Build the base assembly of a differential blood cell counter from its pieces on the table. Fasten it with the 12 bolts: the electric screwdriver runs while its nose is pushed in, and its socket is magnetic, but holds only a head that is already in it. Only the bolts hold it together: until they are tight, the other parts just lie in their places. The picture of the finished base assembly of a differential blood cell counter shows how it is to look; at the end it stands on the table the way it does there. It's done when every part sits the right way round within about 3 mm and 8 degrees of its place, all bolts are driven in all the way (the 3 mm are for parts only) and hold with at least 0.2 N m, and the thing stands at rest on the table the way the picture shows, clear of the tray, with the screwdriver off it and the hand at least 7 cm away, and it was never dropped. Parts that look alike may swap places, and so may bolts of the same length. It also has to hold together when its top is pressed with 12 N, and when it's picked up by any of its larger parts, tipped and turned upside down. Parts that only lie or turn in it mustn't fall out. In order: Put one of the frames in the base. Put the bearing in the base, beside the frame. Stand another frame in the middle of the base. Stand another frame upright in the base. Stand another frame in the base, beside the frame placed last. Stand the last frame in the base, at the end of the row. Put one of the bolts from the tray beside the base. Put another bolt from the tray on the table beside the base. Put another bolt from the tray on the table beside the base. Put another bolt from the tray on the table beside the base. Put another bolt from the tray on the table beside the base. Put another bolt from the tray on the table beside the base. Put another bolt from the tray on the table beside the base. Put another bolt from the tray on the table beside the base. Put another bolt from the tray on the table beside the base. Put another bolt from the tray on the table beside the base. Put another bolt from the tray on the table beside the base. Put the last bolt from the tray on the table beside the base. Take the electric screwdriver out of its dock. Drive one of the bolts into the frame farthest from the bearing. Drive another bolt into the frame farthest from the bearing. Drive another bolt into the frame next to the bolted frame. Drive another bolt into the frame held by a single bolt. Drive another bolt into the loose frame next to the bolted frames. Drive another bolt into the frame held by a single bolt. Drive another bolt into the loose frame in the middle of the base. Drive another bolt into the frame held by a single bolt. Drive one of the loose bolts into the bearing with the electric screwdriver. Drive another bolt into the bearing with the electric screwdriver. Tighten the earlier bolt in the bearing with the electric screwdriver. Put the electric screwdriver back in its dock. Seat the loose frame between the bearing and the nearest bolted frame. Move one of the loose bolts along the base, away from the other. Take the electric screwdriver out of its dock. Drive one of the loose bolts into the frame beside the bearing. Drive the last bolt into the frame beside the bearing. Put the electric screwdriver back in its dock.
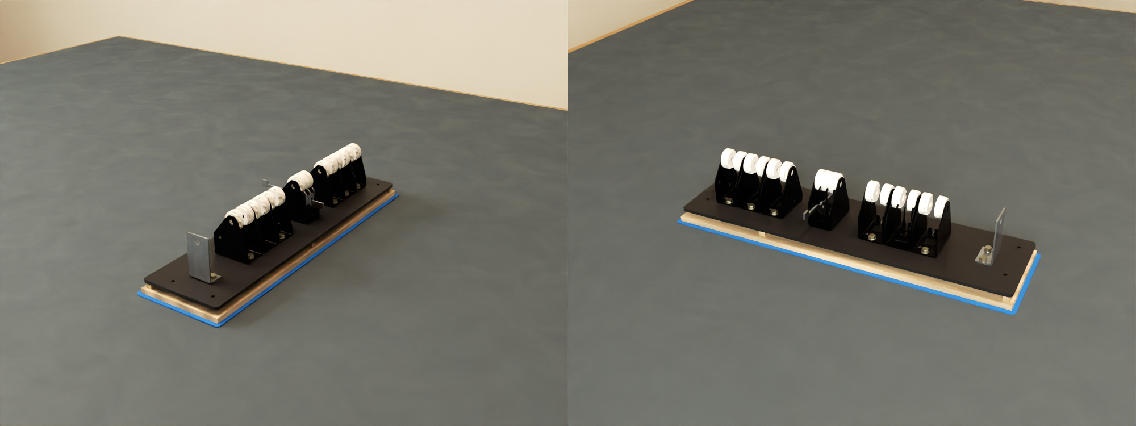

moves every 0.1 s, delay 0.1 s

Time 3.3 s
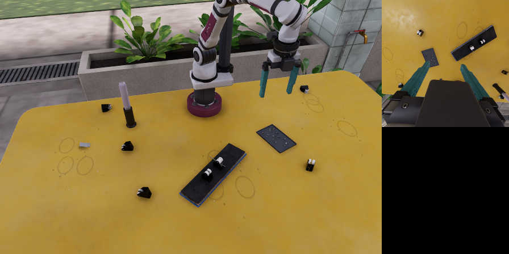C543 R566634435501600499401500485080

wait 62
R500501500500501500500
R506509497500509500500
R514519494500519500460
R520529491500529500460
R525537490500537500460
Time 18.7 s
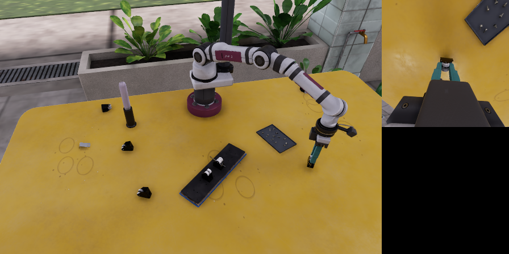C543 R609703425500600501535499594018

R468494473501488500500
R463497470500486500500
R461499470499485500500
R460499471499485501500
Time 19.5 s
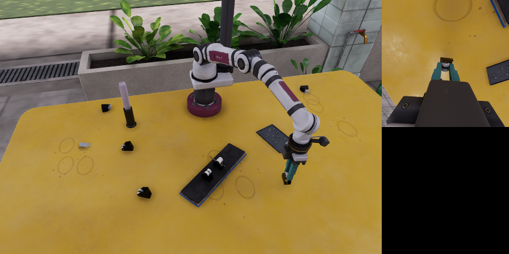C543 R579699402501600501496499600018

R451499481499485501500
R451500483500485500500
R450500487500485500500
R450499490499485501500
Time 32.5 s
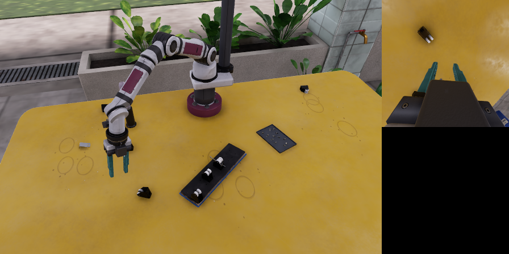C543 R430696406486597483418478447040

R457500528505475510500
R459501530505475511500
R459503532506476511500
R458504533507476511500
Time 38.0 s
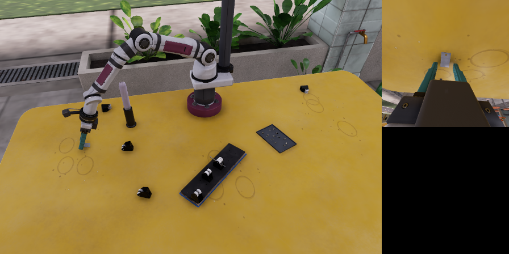C543 R378714459460591491518498402040

R499503501
R499502501
hold
hold
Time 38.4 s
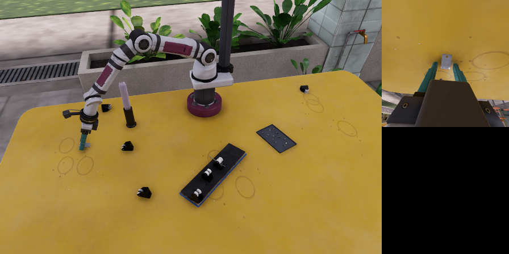C543 R378715459460591492518499402040

R500500500500500500460
hold
hold
hold
hold
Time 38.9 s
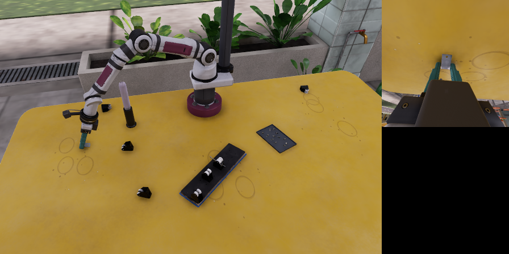C543 R378715459460591492518499402023

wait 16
R500499500
R500495500
R501490500
R501487500
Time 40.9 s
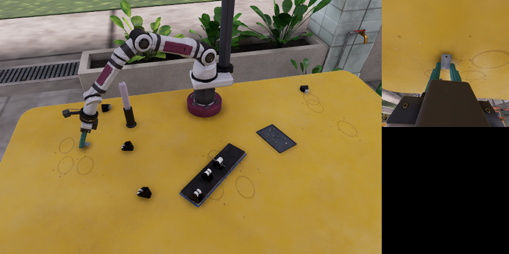C543 R378713459460591491517498402023

R501487500500503499500
R503488501500512498500
R507491502500521497500
R510496504501530497500
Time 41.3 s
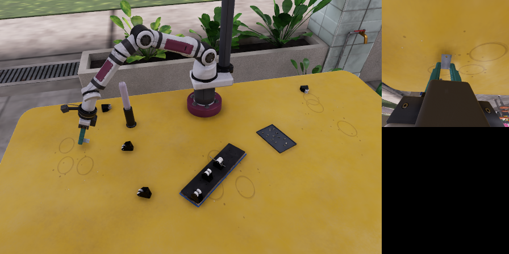C543 R380708460462592498500498400023

R512500506501536498500
R512502506502538500500
R511504505502535502500
R509509504502528503500
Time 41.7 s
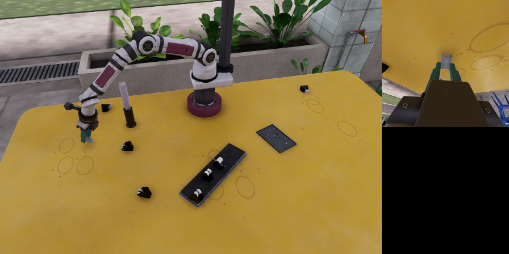C543 R385708462467592519448499414023

R507513503502519502500
R503513502501509501500
R500510500
R499507500
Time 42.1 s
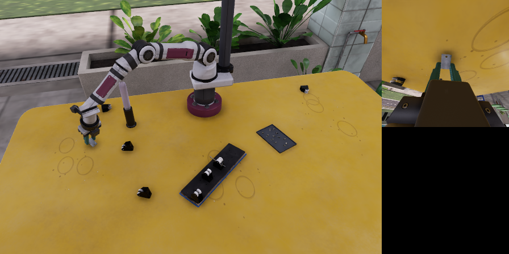C543 R387713463469591527434500425023

R499505500
R500504500
R501502499
R501502499
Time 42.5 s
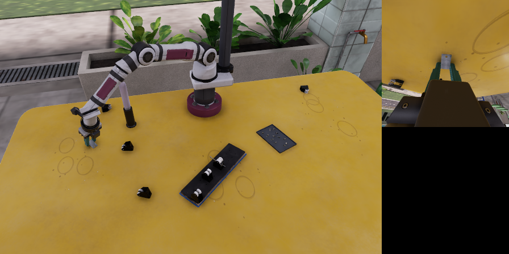C543 R387715463469591527434500425023

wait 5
R500502500500500500517
hold
hold
hold
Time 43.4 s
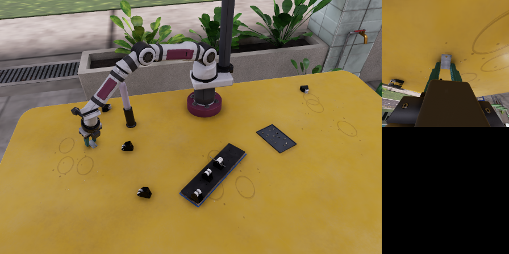C543 R387715463469591527434499425039

hold
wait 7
R500499500
R500494500
R500489500501500501500
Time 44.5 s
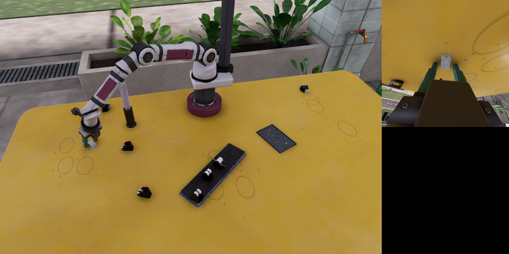C543 R387715463469591527434499425040

R502488499506500506500
R503490497511500513500
R505494497516500519500
R506497496518499522503
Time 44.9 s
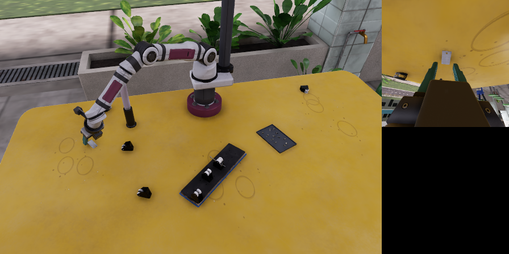C543 R388710463457582537434499424040

R505498495515499520500
R504500496511500515500
R502501498506500508495
R501500500503500503500
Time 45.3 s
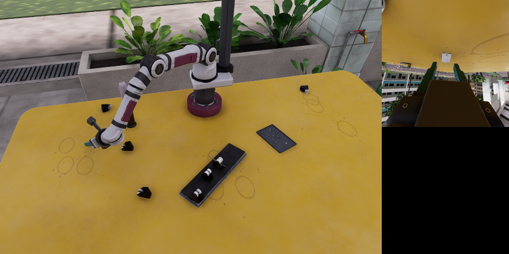C543 R389709461438560551435498424043

hold
hold
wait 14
R500504499
R500509499500499500500
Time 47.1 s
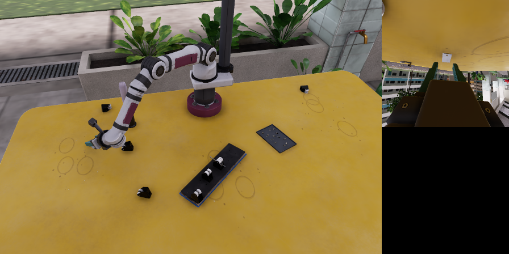C543 R389710461437558552435498424038

R500510499
R500508500
R500506500
hold
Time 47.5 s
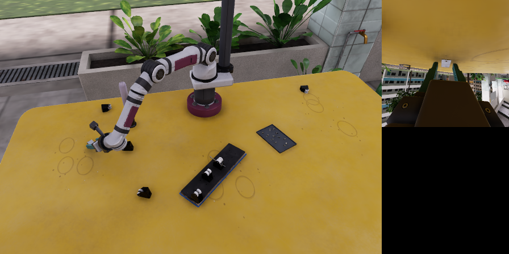C543 R389713461437558551436498423038

R500501499
R500501500500500500462
R500501500
hold
